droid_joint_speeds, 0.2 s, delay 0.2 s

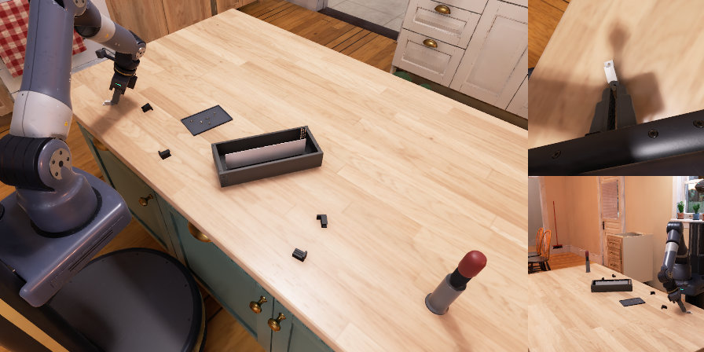R joints -24 54 76 34 59 -120, 473 298 22, -26 40 -88, 83 55 0, 6. Torso joints 430. Base. Camera -132 -682 748, 58 35 -74, 53 -85 0

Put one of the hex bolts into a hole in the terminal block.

[-0.02, 0.02, -0.02, 0.01, -0.01, 0.02, 0.97, 0.000, 0.000, 0.000, 0.00]
